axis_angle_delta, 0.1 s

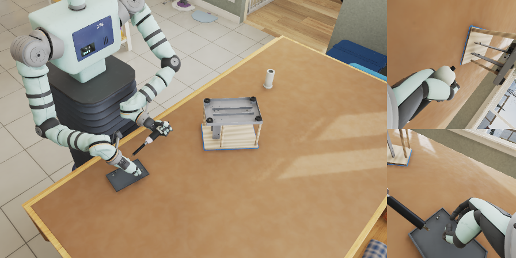R 455 -180 791, -18 39 -90, 98 2 -18, 4, tips 14 28 90, 15 51 92, 5 36 62. L 468 16 869, 94 5 33, -31 -18 93, 0, tips 30 -54 86, 16 -29 61, 5 -28 60. Base. Camera 1162 -675 1892, -44 54 -72, 77 64 1

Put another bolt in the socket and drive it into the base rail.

right position: 1.4 -0.9 0.2; rotation: 0.10 -0.98 -0.19 8.0; gripper: 0.4; thumb: 0.0 0.0 0.0; index: 0.0 0.0 0.0; middle: 0.0 0.0 0.0
left position: -0.6 -0.5 1.0; rotation: -0.90 0.21 0.38 0.3; thumb: -0.2 -0.9 -0.6; index: 0.1 -0.9 -2.0; middle: 0.0 -1.1 -1.4
base: 0.0 0.0 0.0
